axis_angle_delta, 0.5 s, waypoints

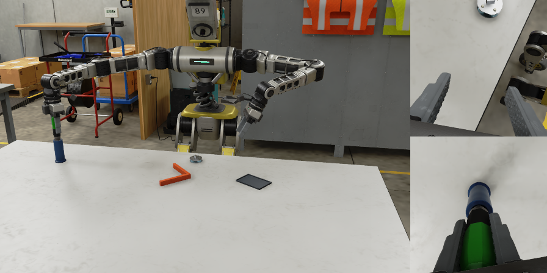R 498 -554 146, 0 -1 -100, 61 79 0, 27. L 336 216 130, 13 -48 -87, -97 -25 -1, 66. Base. Camera 2005 431 697, -92 -20 -33, -21 98 -1

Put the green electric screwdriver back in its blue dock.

right position: 0.0 0.0 -0.5; rotation: -0.30 -0.89 -0.36 0.2; gripper: 0.0
left position: 0.0 0.0 0.0; gripper: 6.7
base: 0.0 0.0 0.0
